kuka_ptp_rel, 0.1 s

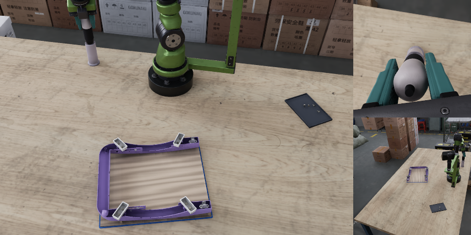R joints 65 1 -26 121 -37 63 -116, -66 -331 176, -28 -10 -95, -33 94 0, 38. Camera 1114 230 961, -69 -13 -71, -18 98 0

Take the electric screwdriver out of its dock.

PTP_REL {A1 -0.08, A2 -0.39, A3 0.02, A4 -0.44, A5 -0.32, A6 0.96, A7 -0.44}
GRIP(0.2)
